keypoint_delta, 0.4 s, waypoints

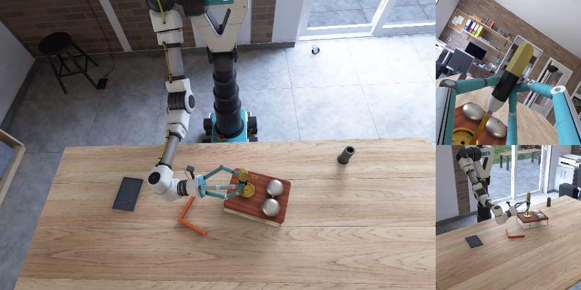R 12 833 325, 97 -23 -1, -2 -2 -100, 19, tips 0 -23 198, 4 12 195, -4 12 195. Base. Camera 1808, -8 86 50, 100 9 0

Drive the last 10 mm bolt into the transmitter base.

R500505500499497506499497497t500532488i479478487m521479488 B500500500
